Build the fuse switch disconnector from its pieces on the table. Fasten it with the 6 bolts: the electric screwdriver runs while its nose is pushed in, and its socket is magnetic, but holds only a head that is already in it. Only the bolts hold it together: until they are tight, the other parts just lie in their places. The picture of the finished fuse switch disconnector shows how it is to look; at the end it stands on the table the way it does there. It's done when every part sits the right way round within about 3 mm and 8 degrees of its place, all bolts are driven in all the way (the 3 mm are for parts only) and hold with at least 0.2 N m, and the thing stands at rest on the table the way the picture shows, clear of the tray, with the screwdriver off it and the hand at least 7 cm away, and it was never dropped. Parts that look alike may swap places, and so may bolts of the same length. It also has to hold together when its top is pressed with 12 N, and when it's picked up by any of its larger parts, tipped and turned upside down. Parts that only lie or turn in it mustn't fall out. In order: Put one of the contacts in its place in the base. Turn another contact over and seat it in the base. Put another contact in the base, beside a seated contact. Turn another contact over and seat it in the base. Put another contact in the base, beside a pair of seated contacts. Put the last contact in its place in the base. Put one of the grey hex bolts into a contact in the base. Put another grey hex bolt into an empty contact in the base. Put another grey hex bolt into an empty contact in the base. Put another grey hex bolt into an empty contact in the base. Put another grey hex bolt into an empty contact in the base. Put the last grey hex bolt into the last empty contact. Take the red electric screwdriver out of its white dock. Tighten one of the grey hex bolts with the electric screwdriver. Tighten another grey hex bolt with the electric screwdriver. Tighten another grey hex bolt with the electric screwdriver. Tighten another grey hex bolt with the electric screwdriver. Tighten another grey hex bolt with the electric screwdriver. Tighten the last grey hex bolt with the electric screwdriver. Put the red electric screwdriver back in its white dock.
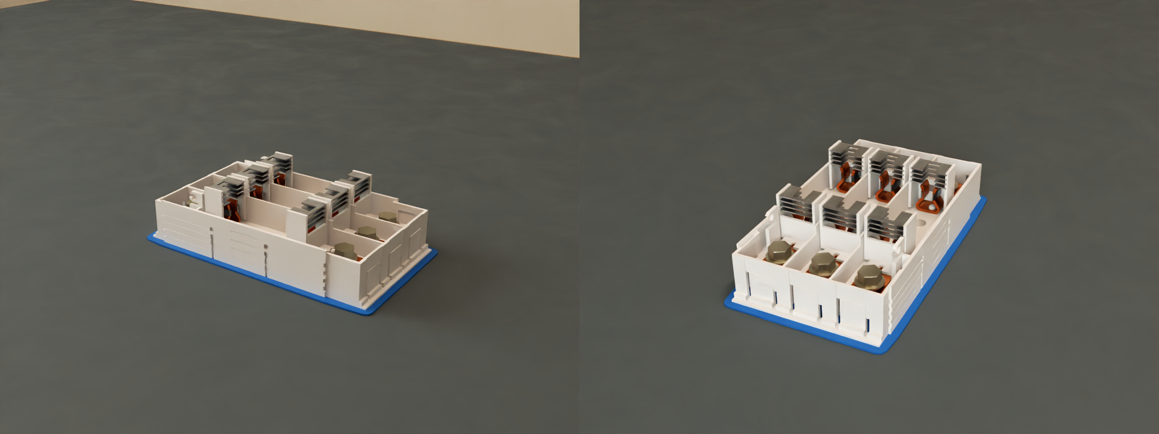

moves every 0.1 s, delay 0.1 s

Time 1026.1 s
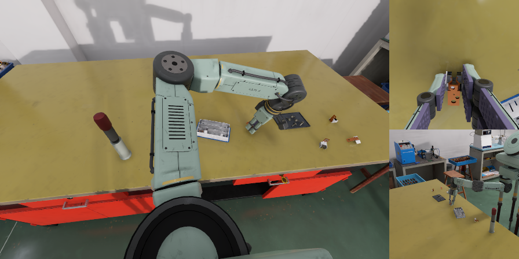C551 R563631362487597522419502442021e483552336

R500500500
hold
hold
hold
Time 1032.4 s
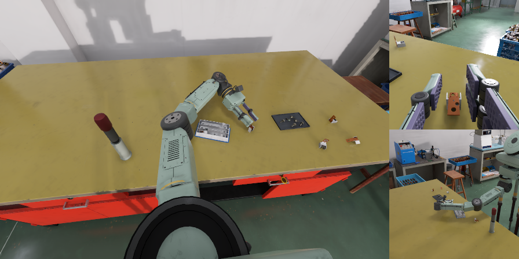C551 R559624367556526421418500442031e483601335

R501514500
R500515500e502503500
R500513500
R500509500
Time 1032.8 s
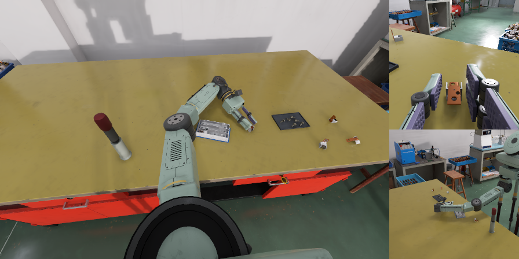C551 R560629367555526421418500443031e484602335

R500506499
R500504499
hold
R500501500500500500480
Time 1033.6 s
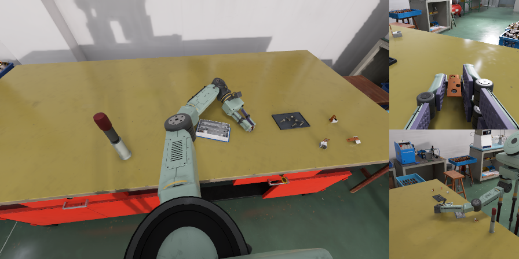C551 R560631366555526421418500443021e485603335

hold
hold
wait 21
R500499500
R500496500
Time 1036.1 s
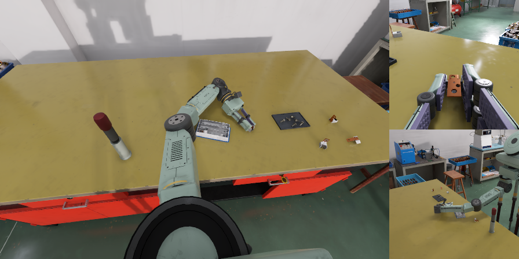C551 R560631366555526421418500443021e485603335

R500492500
R500486501501500500500
R500483501502501501500
R499482501505501503500
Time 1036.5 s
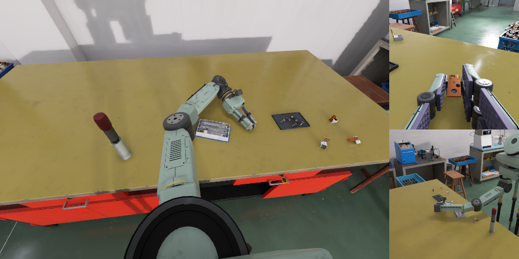C551 R560626367555528421418500443021e483600336

R499484500508502506500
R498488499513502509500
R498492499517503511500e486473503
R498495499519503512500
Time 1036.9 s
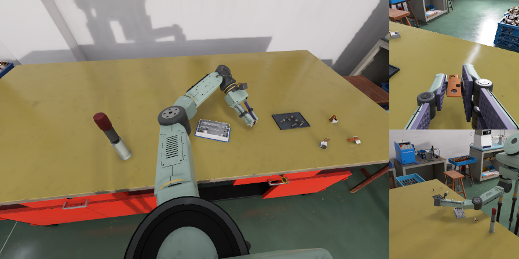C551 R559621366550543425416500445021e481595337

R498496499520504513500
R499498498521504513500
R498497498520504512500
R498497498520503512500e491470499
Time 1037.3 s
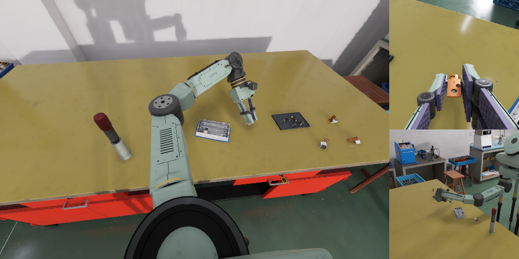C551 R559620365534573441413500450021e475582338

R498497498521503512500
R499498498521504511500
R499499497521504511500
R498498497521504511500e496471496
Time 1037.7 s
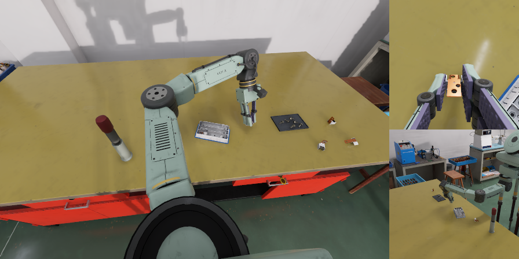C551 R558622365518592465411500455021e471573337

R498498497521504510500
R498498497521503510500
R499497497521503510500
R499499496521504510500e503473495
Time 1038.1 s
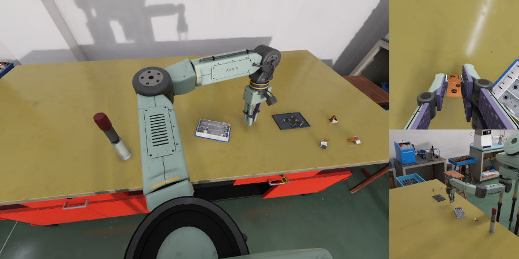C551 R557618363503600494409500459021e471559335

R499501497520504509500
R499505498518503507500
R499510498514502506500
R500515498509502504500
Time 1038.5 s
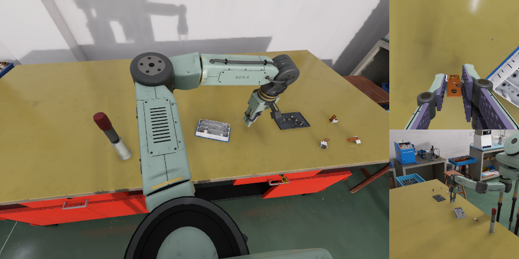C551 R557620362493598519407500464021e473551334

R500519499505501502500e504501501
R500521500
R500519500501500500500
R501514500
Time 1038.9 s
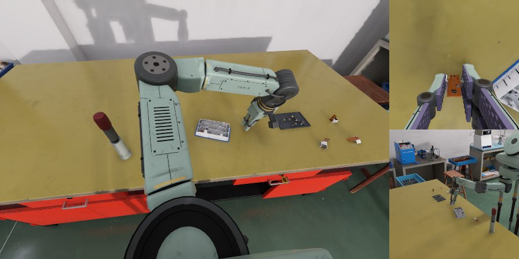C551 R557628362491597524406500465021e474553335

R500509500
R500504500
hold
hold
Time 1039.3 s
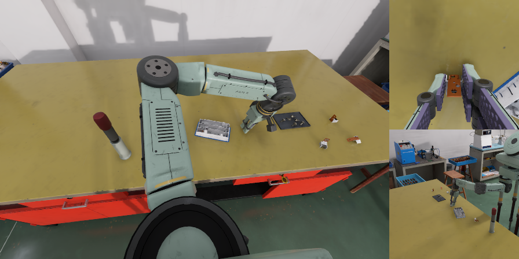C551 R557630362491597524406500465021e474554335

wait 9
R500501500
R500502500501500500500
R500503500
R500504500502500501500
R500503501
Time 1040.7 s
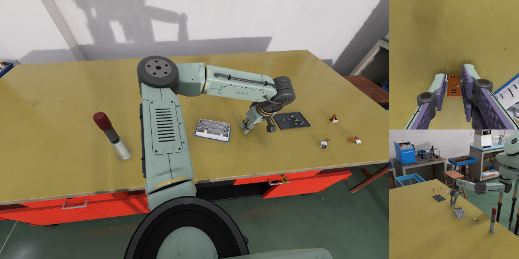C551 R557631362491596526406501465021e474555335

R501502501
R500501500
R500502500
R500500500
hold
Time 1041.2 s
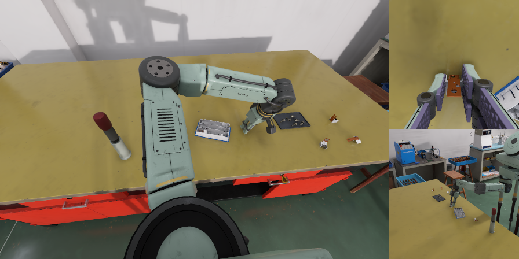C551 R557631362490596526406500465021e475555335

hold
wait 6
R500500500500500500514
R500500500500500500510
hold
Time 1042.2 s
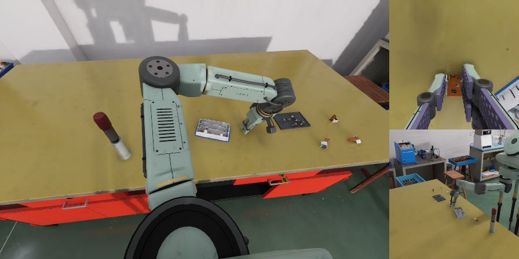C551 R557631362491596526406501465026e475555335

hold
hold
R500498500
R500495500
R500488500
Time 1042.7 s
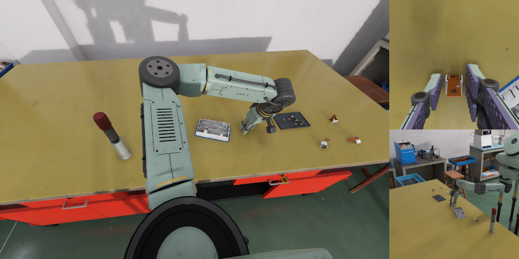C551 R557631362490596526406500465031e475555335

R500482499
R500478500500503500500
R500478500500508500500
R499482501500516500500e489491495
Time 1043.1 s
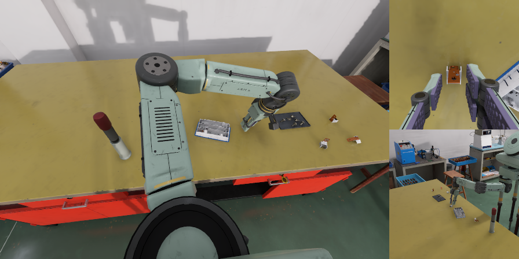C551 R557625362491596526406501466031e474552334

R498487501499523500500
R498493502499530500500
R498498502500536500500e477507494
R498501502500540500500
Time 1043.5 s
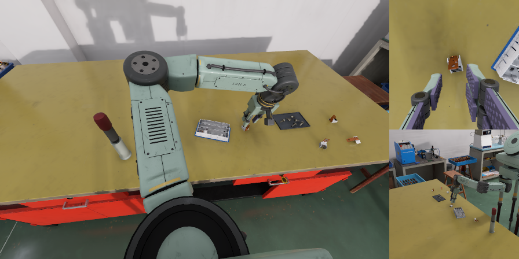C551 R556619363501596527400500502031e466552332

R498501502500541500500
R498500503500541500500e479514495
R498500503500541500500
R498500503499540500500
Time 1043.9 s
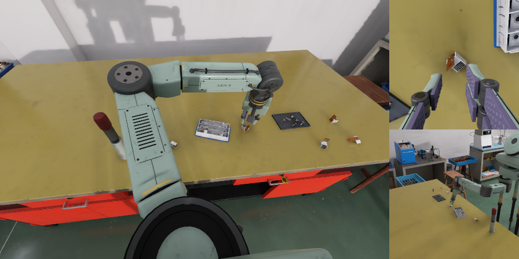C551 R556619363514596524414500550031e459556330

R498501503499540500500e489516498
R497500504500540500500
R498500504500540500500
R499500503500541500500
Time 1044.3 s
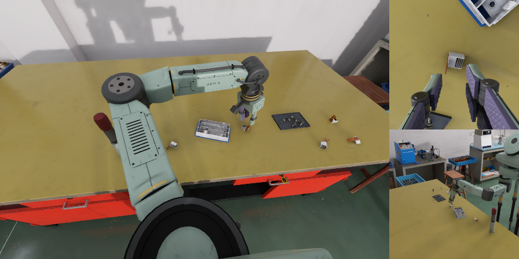C551 R555620365525596511460500592031e454565330

R499500503500541500500e506513504
R499500503501541500500
R500500504501541501500
R501500504500541501500e517507508
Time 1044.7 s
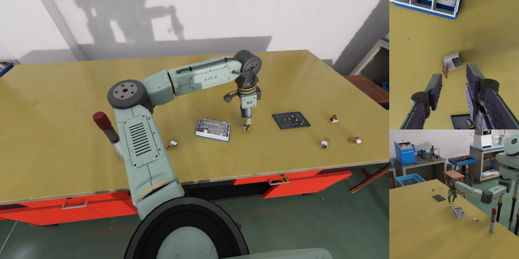C551 R554618366527596497510500600031e456568331

R501501503500540500500
R500500503500540500500e520503508
R500500503501540500500
R500500503501538500500
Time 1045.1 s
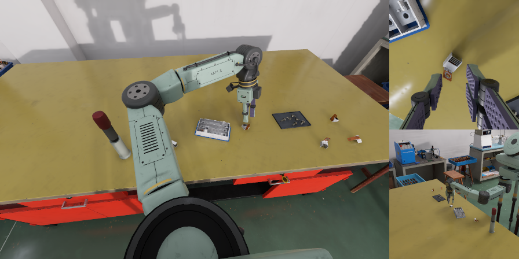C551 R554618368520596482567500574031e465571335

R501500502501533500500e520499506
R501500502500525501500
R500500501500517501500
R500499500500510500500
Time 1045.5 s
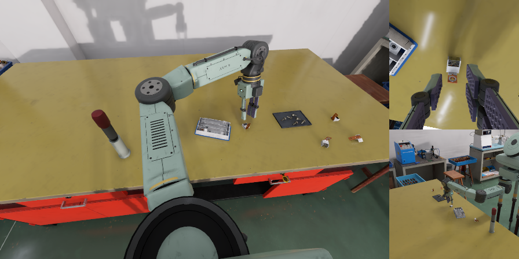C551 R555616369510597476592500540031e472569337

hold
hold
hold
hold
hold
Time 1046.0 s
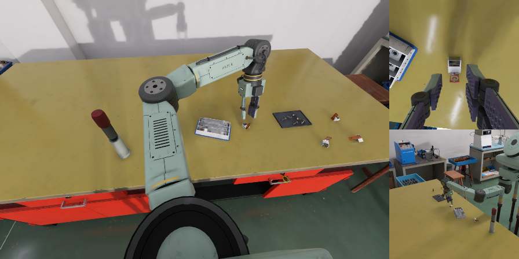C551 R555616369509597476594500535031e472569337

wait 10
R500501500
R500504500
R500507501
R500512501
R500515500
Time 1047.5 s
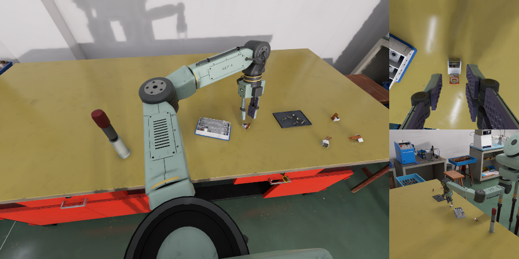C551 R555618369509597476594500535031e472571337

R500516499
R500515500
R501513500
R501511500
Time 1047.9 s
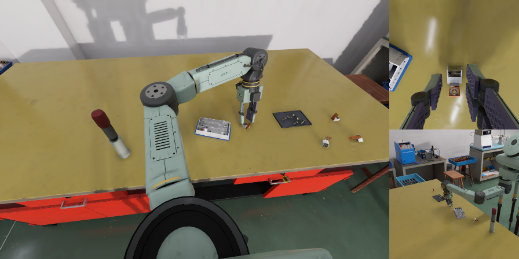C551 R555624369509597476594500534031e472574337

R501510500e499502500
R500509500
R500506500
R500504500
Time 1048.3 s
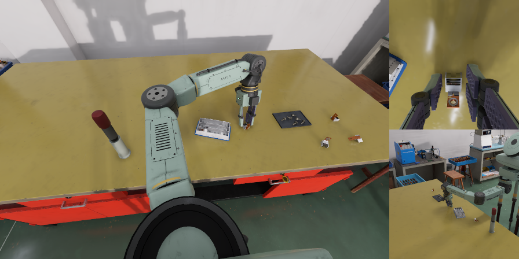C551 R555629369509597476594500534031e472576337

hold
R500500500501500500480
hold
R500500500500500500500
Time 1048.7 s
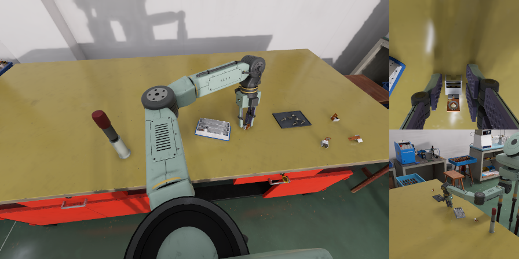C551 R555630369509597476594499534025e472576337

hold
hold
R500500500
hold
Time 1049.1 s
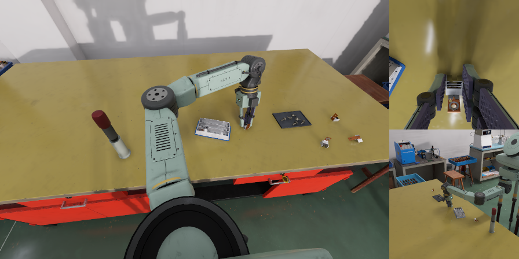C551 R555630369509597476594499534021e472576337

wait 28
R500497500
R500494500
R500487500
R500482500
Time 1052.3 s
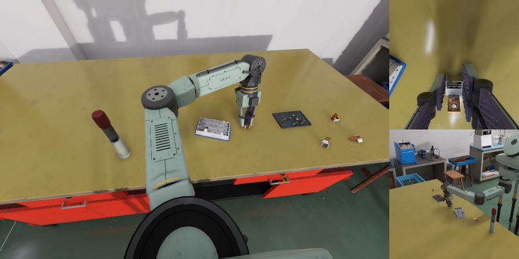C551 R555628369509597476594499534021e472575337

R500477500501500501500
R500476499503499502500e500483499
R500479498507499503500
R499485497511498504500
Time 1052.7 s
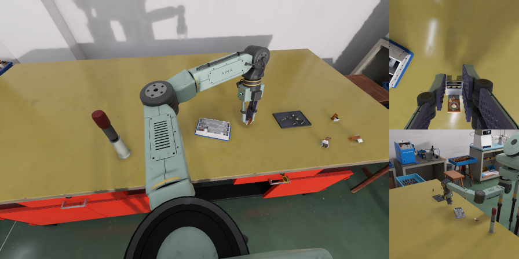C551 R555620369508597478594500535021e472571337

R499491498516497506500
R499496498519496508500e496477496
R500500497521496509500
R500500496522496510500
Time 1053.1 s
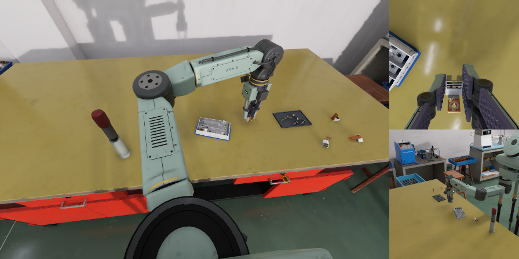C551 R555615368499600502592500539021e470560335

R500501496522496510500
R500501497521496510500
R500501497520496511500e519479499
R500502497520496511500
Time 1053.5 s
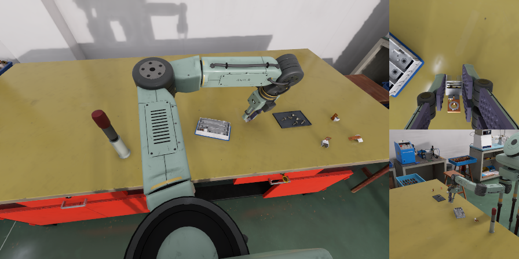C551 R554616366485594532590499544021e475552335

R500502497521496512500
R500502497521496512500
R500501498520496512500
R500501498520496512500e538493500
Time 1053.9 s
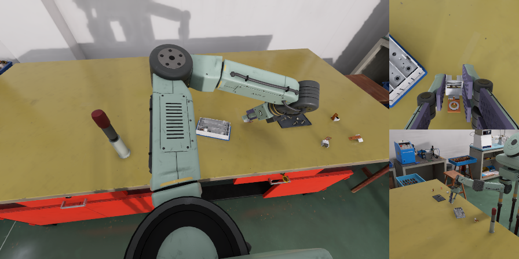C551 R554616365468576556587500549021e488547335

R500502498520496512500
R500503497520496513500
R500504498519496513500e543505499
R500505499518496513500e544502495
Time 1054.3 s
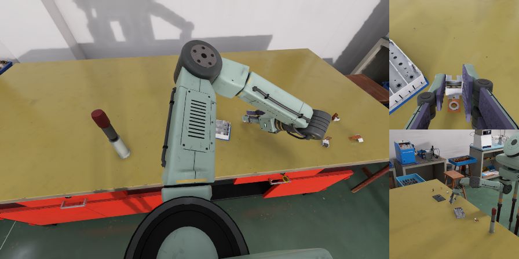C551 R554617364455555571584500554021e500547335

R500507500515497511500e542500492
R500511500511497508500e537501492
R499514500508498505500e528504494
R500517499
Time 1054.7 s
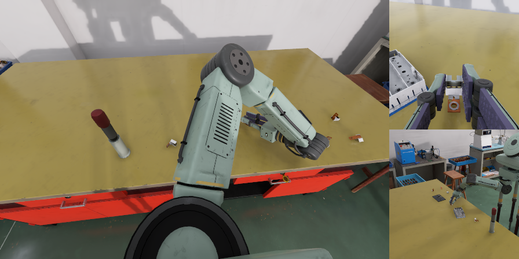C551 R554621364444529578581500558021e520548332

R500515499501500501500e510507499
R501510500
R501505500e507499498
hold
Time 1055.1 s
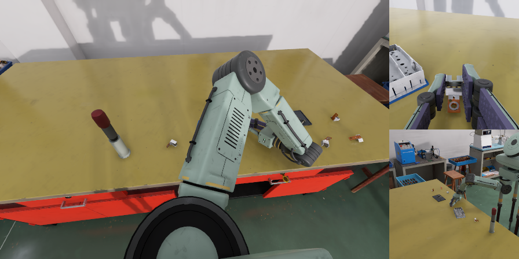C551 R554626364444526579581500558021e523550331

hold
hold
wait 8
R500501500
R500502500500500499500
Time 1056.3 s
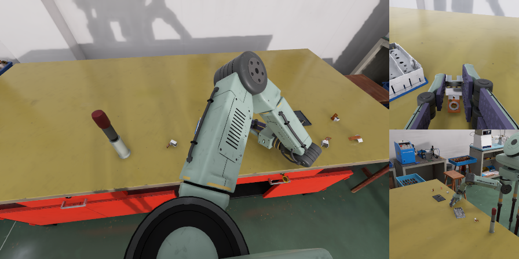C551 R554627364444526578581500558021e523550331

R500503500500500498500
R499503500500500497500
R499503500
R500503500
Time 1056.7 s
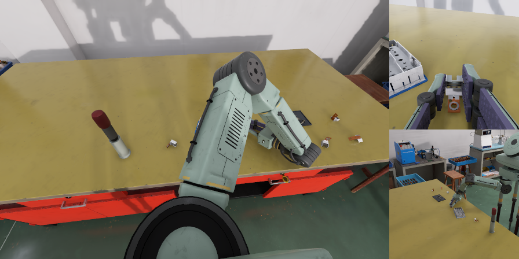C551 R554628364444528578581498558021e522551332

hold
R500500500
hold
hold
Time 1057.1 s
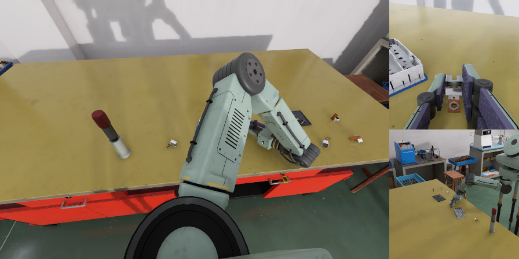C551 R554628364444528578581497558021e523551332

hold
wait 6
R500500500500500499514
R500500500500500499510
hold
